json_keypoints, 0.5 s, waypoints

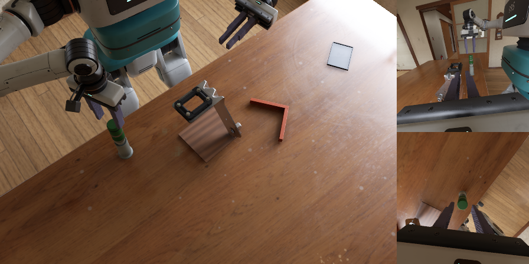R 338 -238 985, 0 0 -100, -87 -50 0, 54. L 305 170 1000, 25 -95 -17, -96 -26 4, 17. Base. Camera 868 -302 1828, -38 25 -89, 55 83 0
{"right": {"points": [338.2, -238.0, 1105.3, 369.8, -219.7, 985.2, 305.9, -256.2, 985.3]}, "left": {"points": [274.3, 284.4, 1019.8, 286.8, 165.2, 1000.5, 322.3, 174.8, 999.2]}, "base": [0.0, 0.0, 0.000]}

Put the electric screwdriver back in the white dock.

{"right": {"points": [338.6, -237.7, 1108.4, 369.9, -219.5, 988.3, 306.0, -255.9, 988.6]}, "left": {"points": [274.3, 284.3, 1020.0, 286.7, 165.1, 1000.6, 322.2, 174.7, 999.3]}, "base": [-0.1, 0.0, 0.000]}
